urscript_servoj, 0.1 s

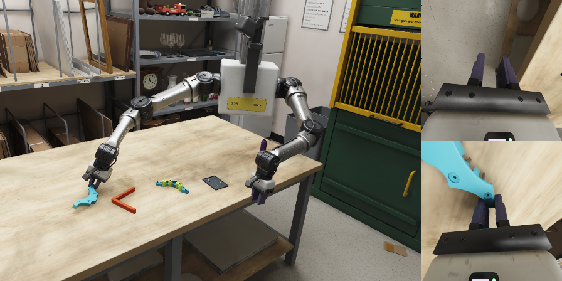R joints 63 57 -81 45 -114 69 3, 526 -696 34, -6 -37 -93, -12 -92 38, 15. L joints 72 9 -83 59 72 -76 -4, 644 19 81, 9 -11 -99, -80 -59 -1, 27. Torso joints 312. Base. Camera 1827 -230 834, -92 3 -39, 0 100 7
servoj([1.0949, 0.9949, -1.4213, 0.7861, -1.9881, 1.2067, 0.0544]) # right
rq_move(215) # right
servoj([1.2496, 0.1610, -1.4455, 1.0301, 1.2552, -1.3287, -0.0701]) # left
rq_move(181) # left
set_torso([0.312])
set_base([0.000, 0.000, 0.0000])

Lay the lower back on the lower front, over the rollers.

servoj([1.0978, 0.9984, -1.4210, 0.7916, -1.9884, 1.2105, 0.0542]) # right
rq_move(254) # right
